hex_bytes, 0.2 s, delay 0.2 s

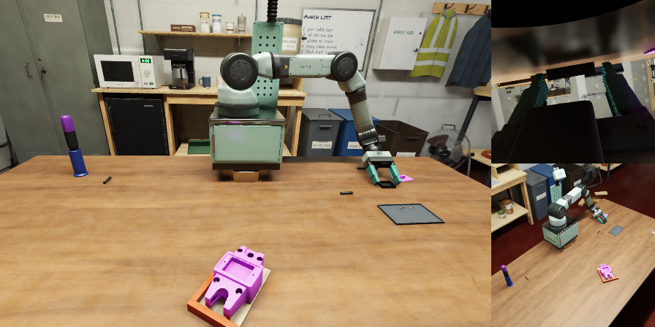R 531 407 789, 6 51 -86, 100 0 6, 72. Camera 1187, 1 41 91, 100 -3 0

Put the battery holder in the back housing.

7957FF7C18008008003C8
